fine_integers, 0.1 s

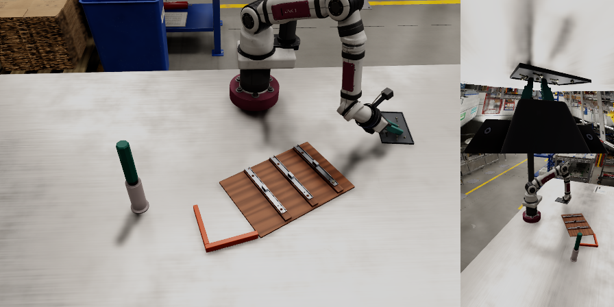R 206 428 777, -25 78 -57, -95 -30 0, 15. Camera 1082 -115 1591, -70 2 -72, 3 100 0
20646,42798,77678,-19224,14081,10104,1524

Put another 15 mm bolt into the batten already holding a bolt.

20607,42897,77536,-19289,14141,10048,1520
